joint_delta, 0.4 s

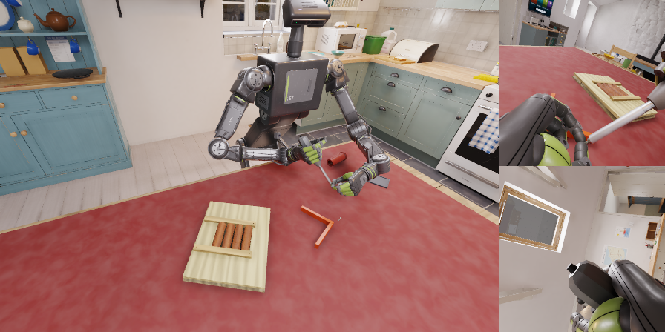R joints 16 38 -66 117 79 70 40, 403 -97 274, 46 60 65, 71 -69 13, 1, tips 15 40 122, 17 68 124, 6 43 77, -10 38 74, -22 36 71. L joints 37 15 -40 72 99 -61 -11, 461 -64 90, -53 -68 -51, -73 67 -14, 0, tips 17 -41 106, 19 -54 108, 7 -45 63, -10 -43 56, -22 -42 51. Torso joints 404. Base. Camera 945 -668 681, -72 37 -58, 43 90 3

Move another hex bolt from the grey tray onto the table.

R500500500499501499499499t501505499i500500500m500499496r500503491l501503489 L493503492536487513531500t502487493i503515488m500500501r500500500l500500500 B500500500
